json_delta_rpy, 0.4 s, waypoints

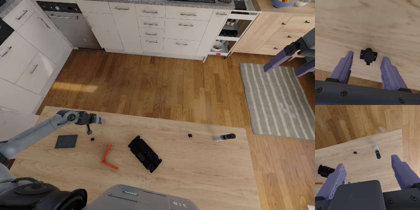R 540 -377 573, 0 0 -100, 0 -100 0, 94. L 331 508 26, 17 2 -99, -16 99 0, 56. Base. Head 10 68. Camera 216 10 863, 37 7 -93, 18 -98 0

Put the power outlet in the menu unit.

{"left": {"position": {"x": -0.5, "y": -0.1, "z": 1.0}, "rotation": {"roll": 0.5, "pitch": 0.1, "yaw": -0.6}, "grip": 0.00}, "base": {"forward": 0.1, "left": 0.0, "turn_left": 0.0}, "head": {"pan": 0.2, "tilt": 0.0}}
